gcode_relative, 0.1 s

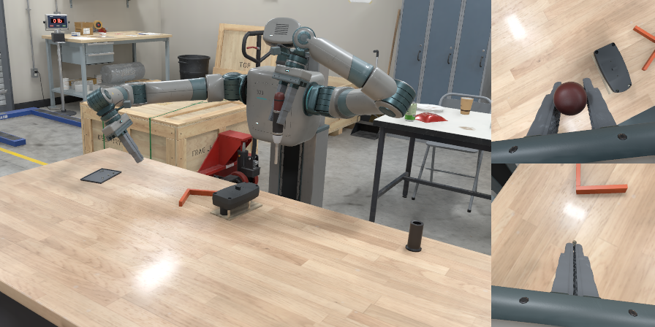R 620 -263 125, -32 43 -85, 92 37 -16, 2. L 542 282 354, 33 -12 -94, -35 -94 0, 33. Camera 1917 1129 730, -78 -54 -31, -58 81 3

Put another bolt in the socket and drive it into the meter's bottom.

T1 G91 G1 X-3.4 Y23.0 Z4.5 A3.4 B1.2 C0.6 S0.0
T2 G91 G1 X2.0 Y-15.7 Z3.0 A0.0 B0.0 C0.0 S15.3
